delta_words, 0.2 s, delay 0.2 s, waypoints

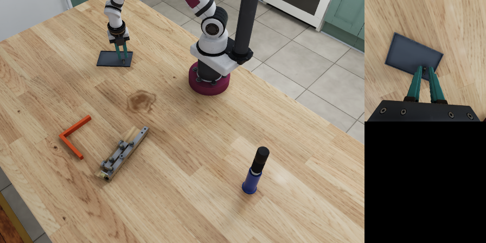R -263 906 1034, -3 99 10, 96 0 27, 17. Camera 940, 0 80 60, 100 0 0

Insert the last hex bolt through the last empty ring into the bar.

R left 1 down 4 away 1 tipaway 0
